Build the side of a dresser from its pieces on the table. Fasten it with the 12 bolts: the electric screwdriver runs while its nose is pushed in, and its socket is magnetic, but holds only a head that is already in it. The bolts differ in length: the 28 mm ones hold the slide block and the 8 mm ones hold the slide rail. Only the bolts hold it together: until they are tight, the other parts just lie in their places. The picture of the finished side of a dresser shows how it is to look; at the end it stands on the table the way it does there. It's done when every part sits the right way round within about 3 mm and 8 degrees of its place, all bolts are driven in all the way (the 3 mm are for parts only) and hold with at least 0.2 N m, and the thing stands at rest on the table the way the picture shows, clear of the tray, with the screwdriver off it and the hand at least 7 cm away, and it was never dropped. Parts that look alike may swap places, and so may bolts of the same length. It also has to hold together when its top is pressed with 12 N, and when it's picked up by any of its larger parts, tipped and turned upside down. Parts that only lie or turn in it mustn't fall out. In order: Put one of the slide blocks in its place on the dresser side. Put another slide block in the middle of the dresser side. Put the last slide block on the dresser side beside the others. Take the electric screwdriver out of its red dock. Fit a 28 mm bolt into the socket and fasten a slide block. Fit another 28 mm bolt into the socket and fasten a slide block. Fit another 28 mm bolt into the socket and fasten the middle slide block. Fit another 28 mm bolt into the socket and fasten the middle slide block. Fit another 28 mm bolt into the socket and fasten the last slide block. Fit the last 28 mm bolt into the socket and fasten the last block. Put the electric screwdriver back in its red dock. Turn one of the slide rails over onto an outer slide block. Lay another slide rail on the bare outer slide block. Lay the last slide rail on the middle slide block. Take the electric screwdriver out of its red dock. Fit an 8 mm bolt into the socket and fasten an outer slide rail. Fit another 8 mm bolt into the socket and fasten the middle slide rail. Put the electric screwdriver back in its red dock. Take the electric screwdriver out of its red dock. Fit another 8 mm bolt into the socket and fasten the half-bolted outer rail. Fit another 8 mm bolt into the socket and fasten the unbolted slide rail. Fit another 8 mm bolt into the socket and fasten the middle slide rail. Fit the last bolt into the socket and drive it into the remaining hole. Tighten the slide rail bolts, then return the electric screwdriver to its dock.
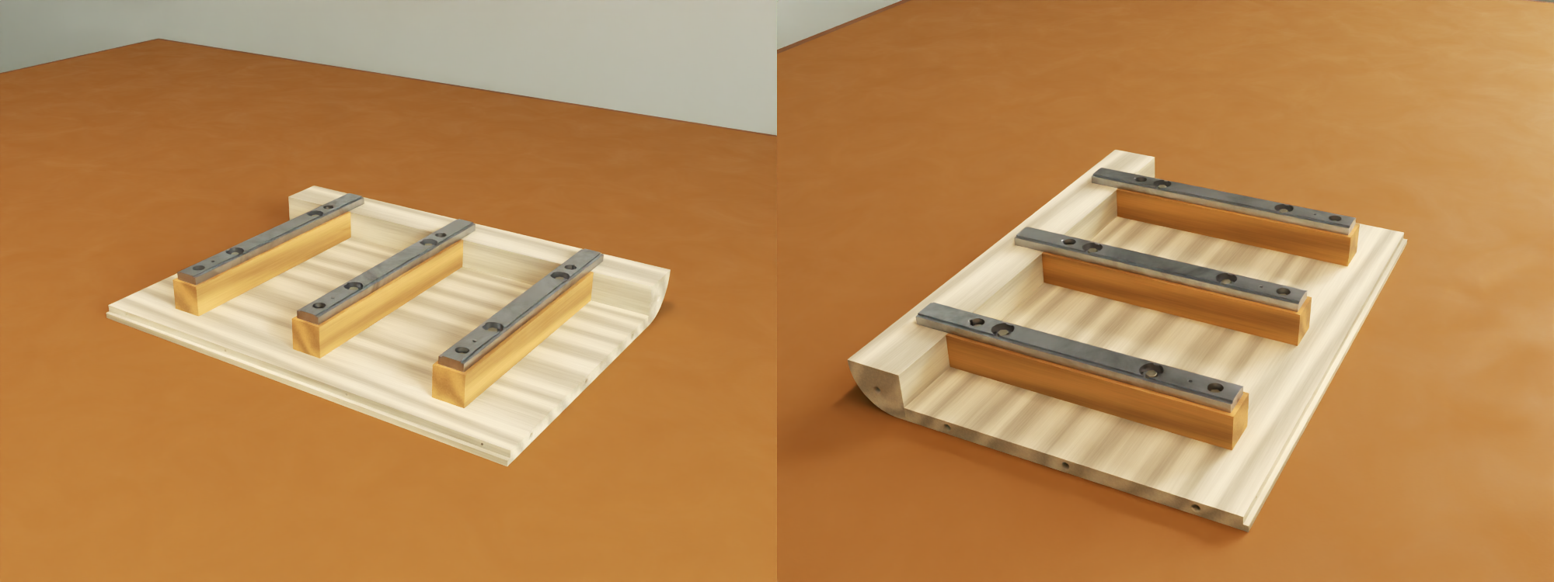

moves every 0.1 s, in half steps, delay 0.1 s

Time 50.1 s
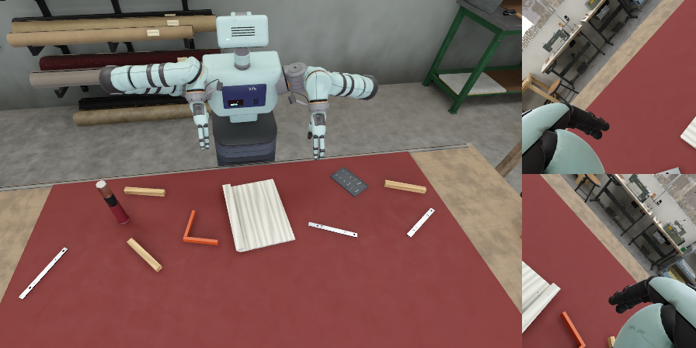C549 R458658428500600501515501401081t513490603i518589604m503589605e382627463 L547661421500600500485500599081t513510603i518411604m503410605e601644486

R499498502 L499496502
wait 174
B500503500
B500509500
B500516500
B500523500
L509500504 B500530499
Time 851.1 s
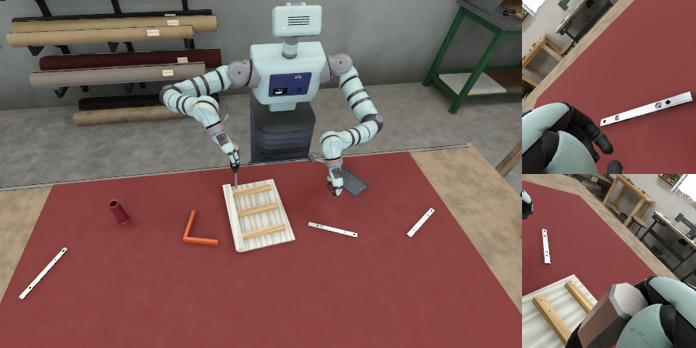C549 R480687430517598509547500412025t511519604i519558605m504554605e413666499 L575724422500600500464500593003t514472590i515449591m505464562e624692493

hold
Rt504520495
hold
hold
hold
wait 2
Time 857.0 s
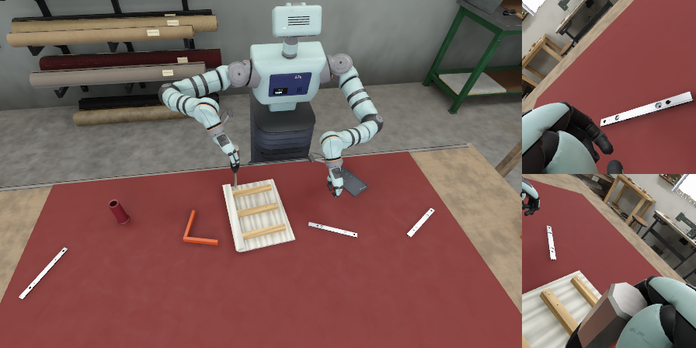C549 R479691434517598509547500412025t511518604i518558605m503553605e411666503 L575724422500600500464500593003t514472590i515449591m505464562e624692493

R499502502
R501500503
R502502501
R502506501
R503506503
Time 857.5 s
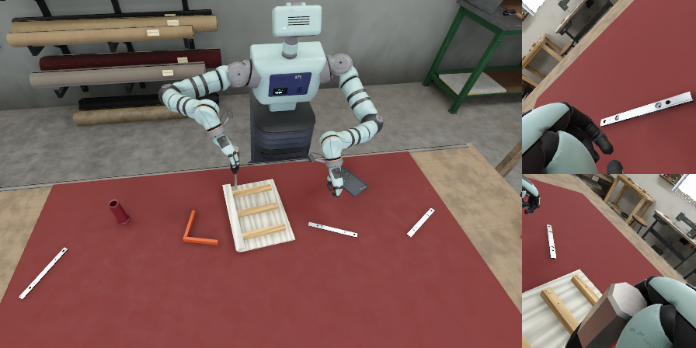C549 R479693434517598509547500412025t511518604i518558605m503553605e411667503 L575724422500600500464500593003t514472590i515449591m505464562e624692493

R502504505
R500502504
R503502503
R503500503
R501498503
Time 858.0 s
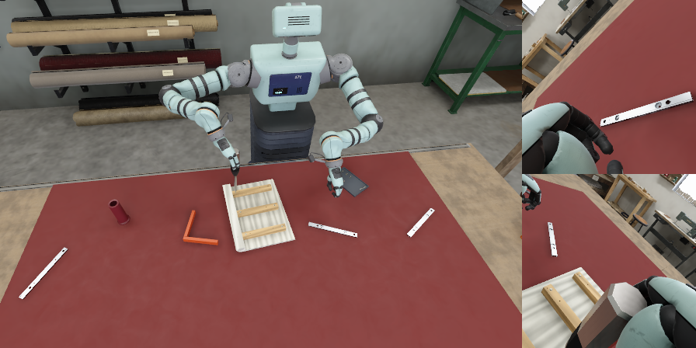C549 R479696434517598509547500412025t511518604i518558605m503553605e411669503 L575724422500600500464500593003t514472590i515449591m505464562e624692493

R501496503
R501498503
R501498503
R501498503t503520494
hold
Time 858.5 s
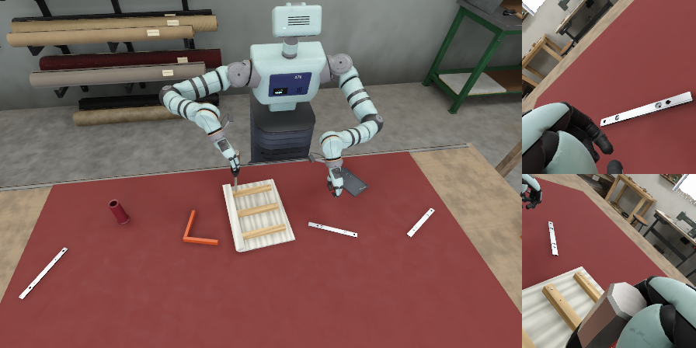C549 R479697434517598509547500412025t511518604i518558605m503553605e411669503 L575724422500600500464500593003t514472590i515449591m505464562e624692493

R501496503
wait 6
Rt503519495m500497499
Rt503518495i499485495
R501496503499500502500t503517496i499486496
R499496502498500505500
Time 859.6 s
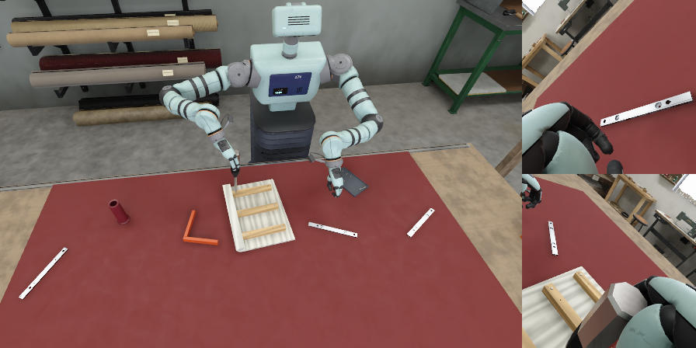C549 R479697434516598509547500412025t511519604i519558605m503553605e411669503 L575724422500600500464500593003t514472590i515449591m505464562e624692493

R499496502497500507500t503516496m500498500
R499496502496500509500i499487496
R497494501494500508500t502516496
R498496499494500508500
R499496502496500509500
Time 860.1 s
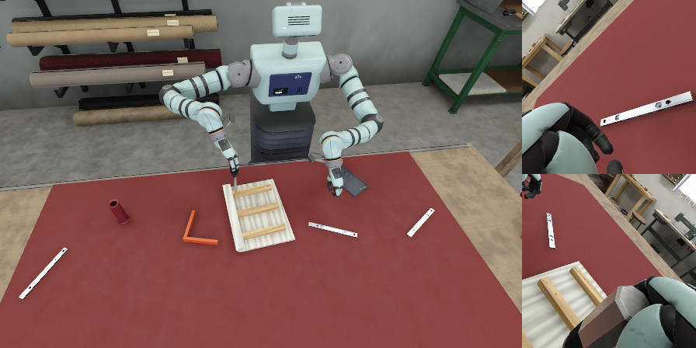C549 R478697433510599505547500412025t511518604i519558605m503554606e411668503 L575724422500600500464500593003t514472590i515449591m505464562e624692493

R501496503497500507500
R501496503498500505500
hold
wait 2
Rt503515496
hold
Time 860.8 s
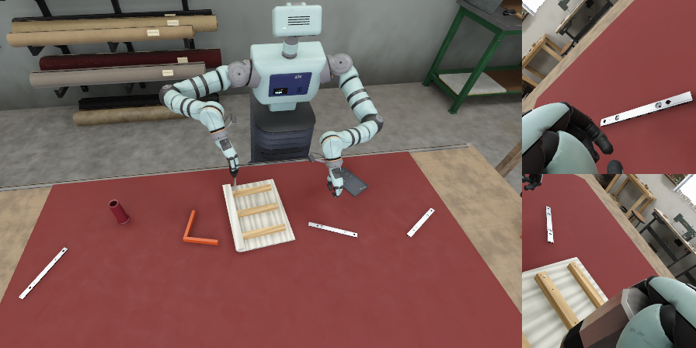C549 R478697433505600503547500412025t511519604i519558605m503554606e411668502 L575724422500600500464500593003t514472590i515449591m505464562e624692493

hold
hold
hold
hold
hold
hold
Rm501497498
hold
Rt502515497
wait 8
Rm500498499
hold
hold
hold
hold
hold
R501498503
R501504503
R501510503
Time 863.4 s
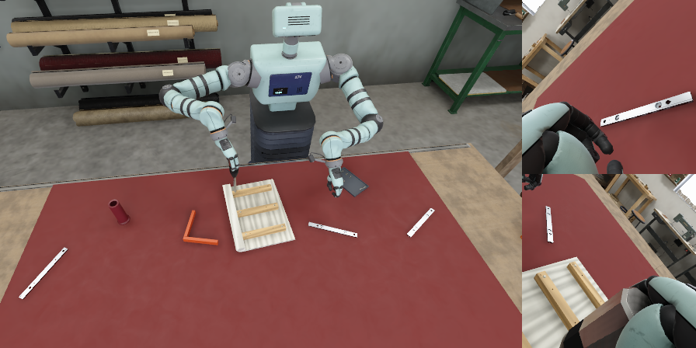C549 R478697433505600503547500412025t511518604i519558605m504554605e411668502 L575724422500600500464500593003t514472590i515449591m505464562e624692493

R501512503
R501514503
R501514503
R499512502
R500516504i498488497m500493498
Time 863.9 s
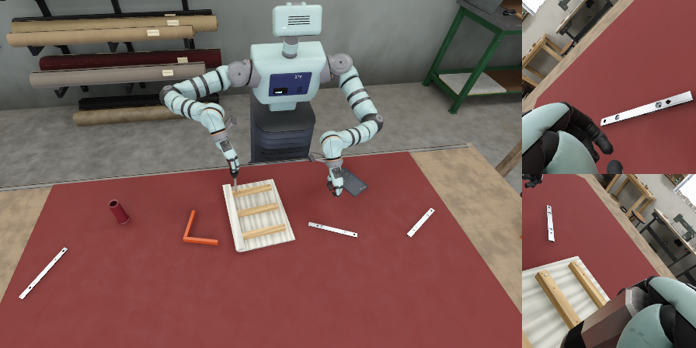C549 R478699433505600502547499412025t507520603i520558605m503556605e411669502 L575724422500600500464500593003t514472590i515449591m505464562e624692493

R500520504
hold
R499522502t506514497
hold
hold
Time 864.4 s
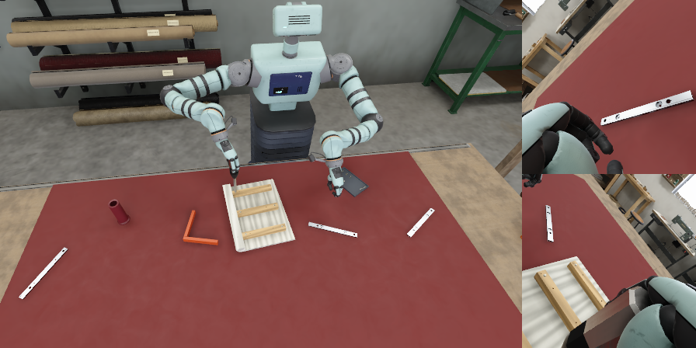C549 R478699433505600501547499412025t509520604i519558605m503555605e411669502 L576724422500600500464500593003t514472590i515449591m505464562e624692493

R498522504
hold
hold
hold
R497522501
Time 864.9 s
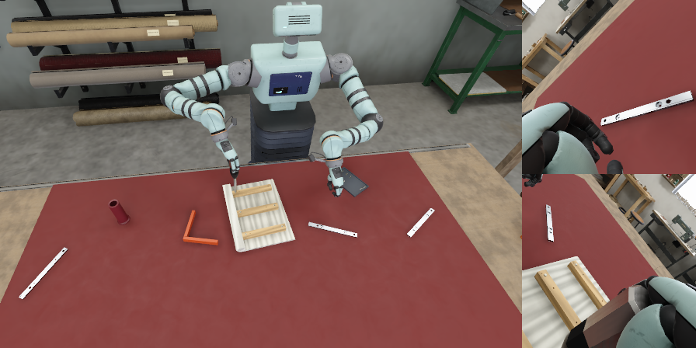C549 R478700433505600501547499412025t510519604i519559605m503554605e411670502 L576724422500600500464500593003t514472590i515449591m505464562e624692493

hold
R498522504
hold
R498522504
hold
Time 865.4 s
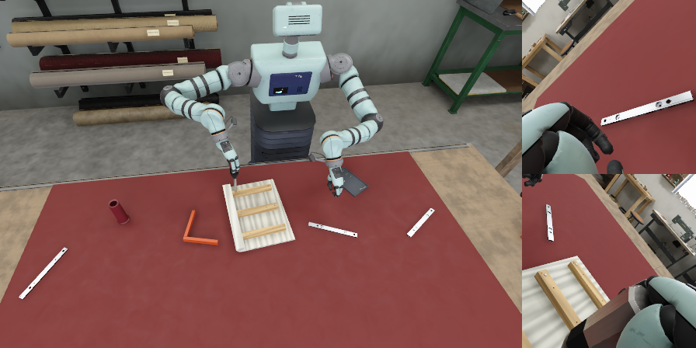C549 R478700433505600501547499412025t510519604i519559605m503554605e411670502 L576724422500600500464500593003t514472590i515449591m505464562e624692493

R497524503
hold
hold
R499522502
hold
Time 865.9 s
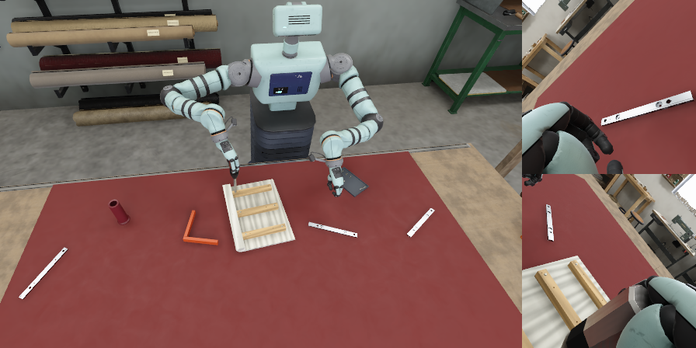C549 R478700433505600501547498412025t510519604i519559605m503554605e411670502 L576723422500600500464500593003t514472590i515449591m505464562e624692493

R499524502
hold
hold
hold
hold
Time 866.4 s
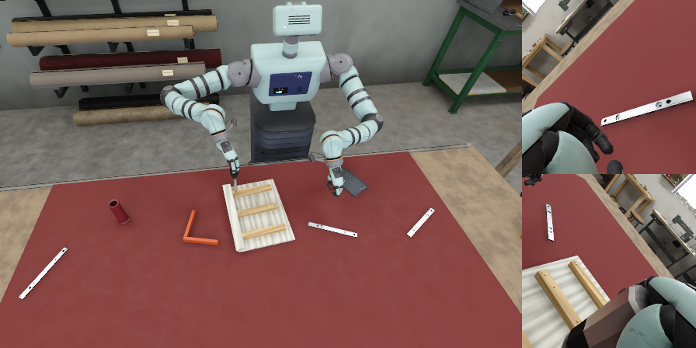C549 R478700433505600501547499412025t510519604i519559605m503554605e411670502 L576723422500600500464500593003t514472590i515449591m505464562e624692493

hold
R498524504
hold
hold
hold
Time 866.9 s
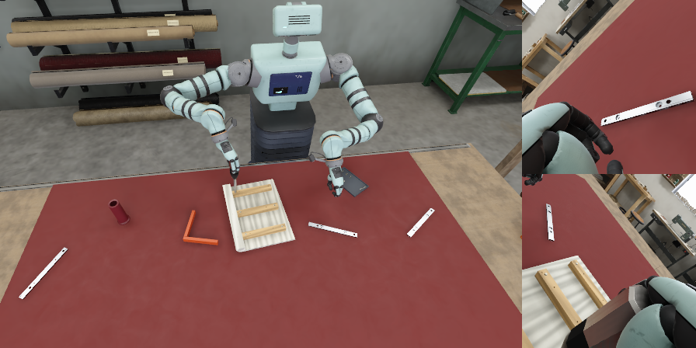C549 R478701433505600501547499412025t510519604i519559605m503554605e411670502 L576723422500600500464500593003t514472590i515449591m505464562e624692493

hold
hold
hold
hold
hold
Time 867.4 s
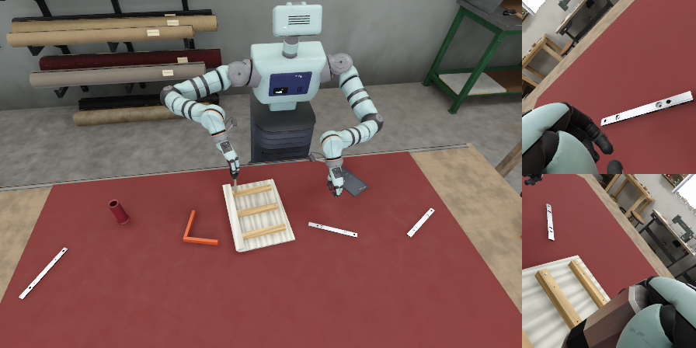C549 R478701433505600501547499412025t510519604i519559605m503554605e411670502 L576723422500600500464500593003t514472590i515449591m505464562e624692493

Re497448503
hold
hold
R498522504
hold
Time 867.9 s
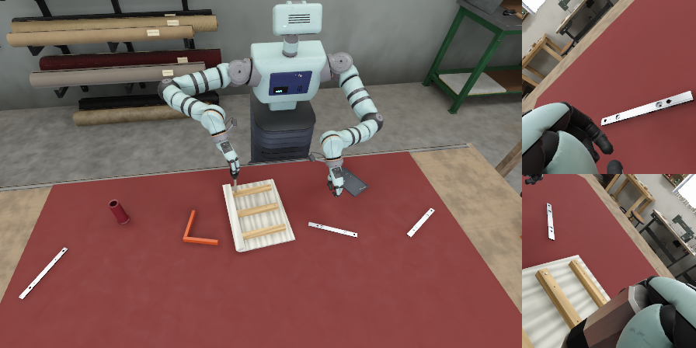C549 R478701433505600501547499412025t510519604i519559605m503554605e411662503 L576723422500600500464500593003t514472590i515449591m505464562e623692493

R498522504
hold
R497524503
hold
hold
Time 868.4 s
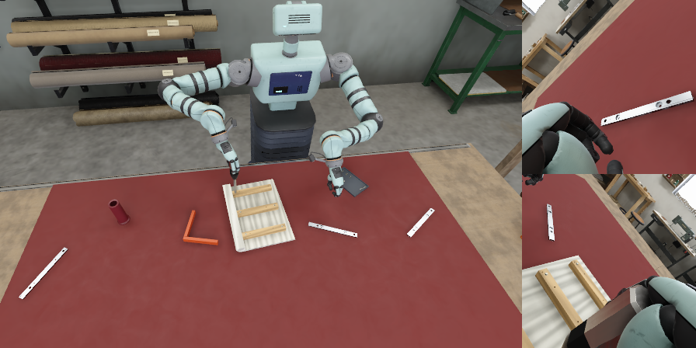C549 R478701433505600501548498412025t508520603i519559605m503555605e411662503 L576723422500600500464500593003t514472590i515449591m505464562e623692493

hold
hold
R498522504
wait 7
Re502504496
hold
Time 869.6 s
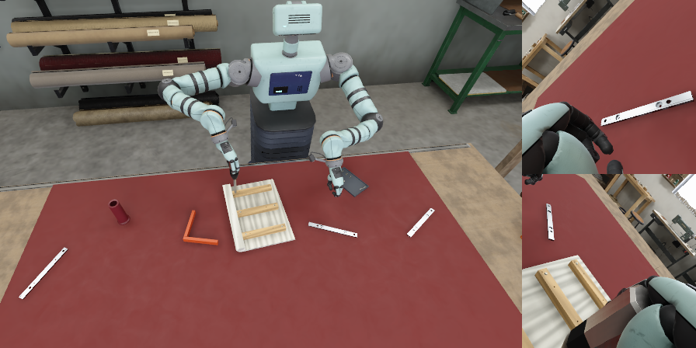C549 R478701433505600501547498412025t509520603i519559605m503555605e411662503 L576723422500600500464500593003t514472590i515449591m505464562e623692493

hold
R498524504
hold
hold
hold
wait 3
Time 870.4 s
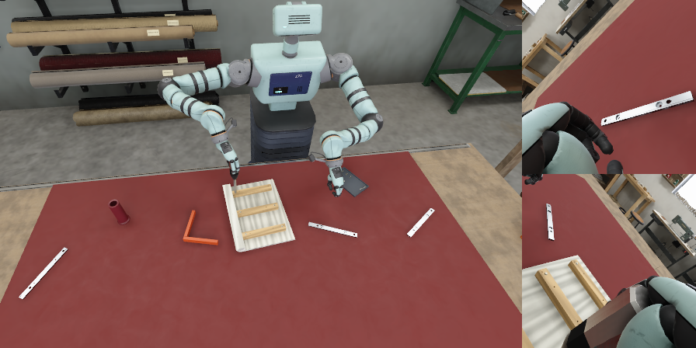C549 R478701433505600501547498412025t509520603i519559605m503555605e411662503 L576723422500600500464500593003t514472590i515449591m505464562e623692493

hold
R498522504t505518496i498485496m501493498
R498518504t505520494i498483495m501492497
R498512505t505521494
R497502507502500501500
R495496511498500499500
R490494522492500494500
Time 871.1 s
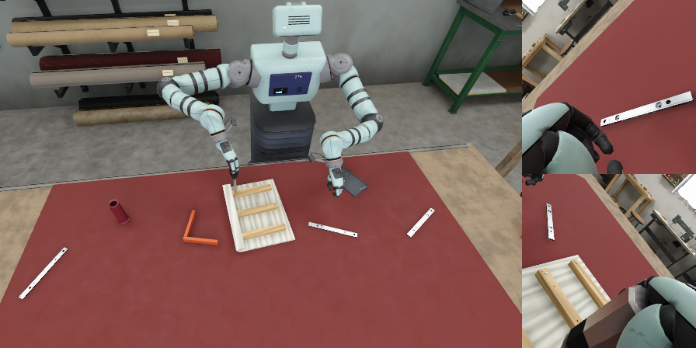C549 R478701433505600500547498412024t510520603i518559605m503555605e410661504 L575724422500600500464500593003t514472590i515449591m505464562e624692493

R483496532484500491500
R476502539477502487500
R475508541475502487500i499482495
R481508537478500490500
R490508533482500492500
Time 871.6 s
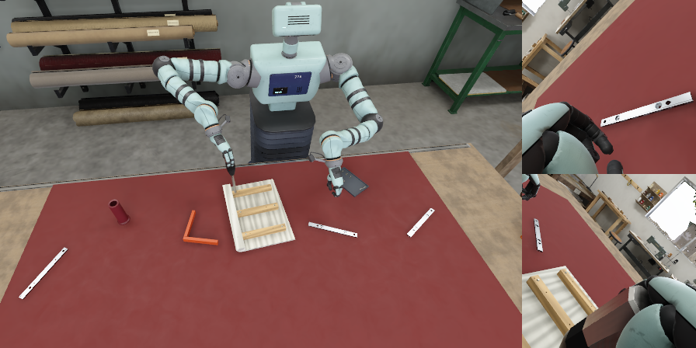C549 R473701440515597481545476414024t511520604i519559606m504554605e406646519 L575723422500600500464500593003t514472590i515449591m505464562e624692493

R492508532484498491500
R489508534484498491500t502521493
R485506537484498491500
R488494532487498490500
R492474523492498494500
